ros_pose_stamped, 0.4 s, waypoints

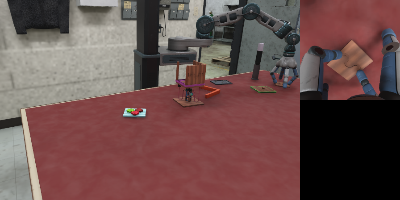R 614 -370 780, 0 0 -100, 77 -63 0, 56, tips 0 -38 156, 103 0 153, 0 37 156, -100 0 155. Base. Camera -605 -1431 1169, 29 89 -36, 95 -31 2
pose: {position: {x: 0.6145, y: -0.3704, z: 0.7802}, orientation: {x: 0.904, y: 0.428, z: 0.000, w: 0.002}}
gripper: {position: 0.0559}
thumb: {thumb_x: 0.0000, thumb_y: -0.0382, thumb_z: 0.1560}
index: {index_x: 0.1033, index_y: 0.0000, index_z: 0.1532}
middle: {middle_x: 0.0000, middle_y: 0.0367, middle_z: 0.1561}
ring: {ring_x: -0.1000, ring_y: 0.0000, ring_z: 0.1550}
base: {forward: 0.0000, left: 0.0000, turn_left: 0.000}

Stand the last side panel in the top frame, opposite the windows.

pose: {position: {x: 0.6274, y: -0.3553, z: 0.7791}, orientation: {x: 0.888, y: 0.460, z: 0.000, w: 0.002}}
gripper: {position: 0.0409}
thumb: {thumb_x: 0.0000, thumb_y: -0.0363, thumb_z: 0.1559}
index: {index_x: 0.0976, index_y: 0.0000, index_z: 0.1559}
middle: {middle_x: 0.0000, middle_y: 0.0318, middle_z: 0.1549}
ring: {ring_x: -0.0980, ring_y: 0.0000, ring_z: 0.1554}
